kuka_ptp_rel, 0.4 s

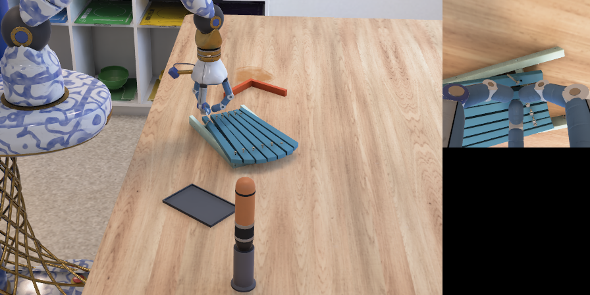R joints -6 38 16 112 -19 32 -38, 465 142 65, 0 0 -100, 28 96 0, 9, tips 0 -13 133, 10 6 133, -11 6 132. Torso joints 529. Base. Camera 632 -1567 903, -7 87 -48, 100 8 0

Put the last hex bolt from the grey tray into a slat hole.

PTP_REL {A1 5.99, A2 1.38, A3 7.50, A4 0.34, A5 -8.74, A6 1.39, A7 -24.16}
GRIP(9.1)
